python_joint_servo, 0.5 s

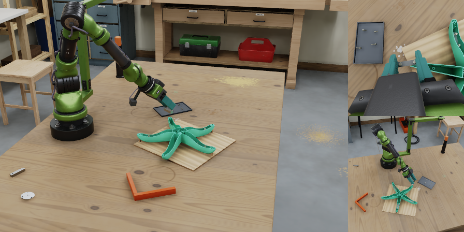R joints 52 26 69 141 12 -9 -52, 361 147 95, 50 45 -74, 74 -67 9, 39. Camera 788 -1380 809, -23 87 -44, 97 25 -1
arm.servo_j([0.912, 0.458, 1.210, 2.458, 0.216, -0.151, -0.903])
arm.gripper.move(0.039)

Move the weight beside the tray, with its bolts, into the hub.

arm.servo_j([0.754, 0.400, 0.977, 2.478, 0.428, -0.357, -0.787])
arm.gripper.move(0.035)
